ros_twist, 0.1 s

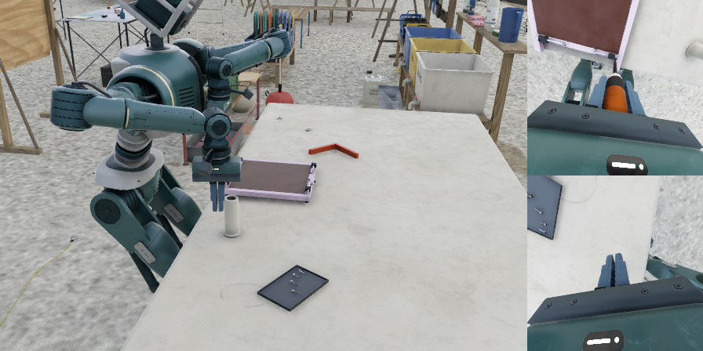R 300 -399 152, 0 0 -100, -99 -17 0, 3. L 220 -26 190, 0 0 -100, 0 -100 0, 30. Base. Camera 584 -1502 738, -14 90 -41, 99 16 1

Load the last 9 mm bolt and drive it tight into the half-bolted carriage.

right_twist: {linear: {x: 0.000, y: 0.000, z: 0.000}, angular: {x: 0.00, y: 0.00, z: 0.00}}
right_gripper: {position: 0.006}
left_twist: {linear: {x: 0.001, y: 0.000, z: -0.007}, angular: {x: 0.00, y: 0.00, z: 0.00}}
left_gripper: {position: 0.000}
cmd_vel: {linear: {x: 0.000, y: 0.000}, angular: {z: 0.00}}
